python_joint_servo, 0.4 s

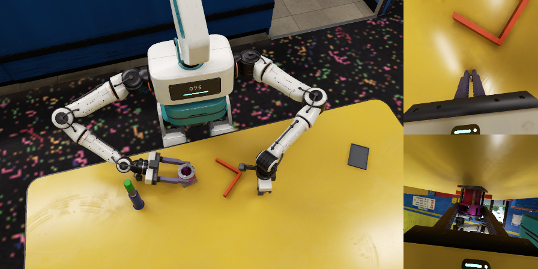R joints 65 74 -103 120 0 27 -126, 367 -89 62, 21 95 -23, -98 21 0, 72. L joints 91 42 -100 96 90 -81 136, 483 204 12, 0 0 -100, -99 14 0, 11. Torso joints 253. Base. Camera 1045 -69 1379, -54 5 -84, 16 99 -5
right.servo_j([1.133, 1.287, -1.796, 2.086, 0.007, 0.475, -2.195])
right.gripper.move(0.072)
left.servo_j([1.597, 0.726, -1.753, 1.677, 1.572, -1.407, 2.381])
left.gripper.move(0.011)
torso.move(0.253)
base.move(0.000, 0.000, 0.000)

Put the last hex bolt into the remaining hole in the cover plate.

right.servo_j([1.131, 1.286, -1.796, 2.085, 0.008, 0.475, -2.197])
right.gripper.move(0.065)
left.servo_j([1.603, 0.727, -1.747, 1.680, 1.577, -1.417, 2.382])
left.gripper.move(0.000)
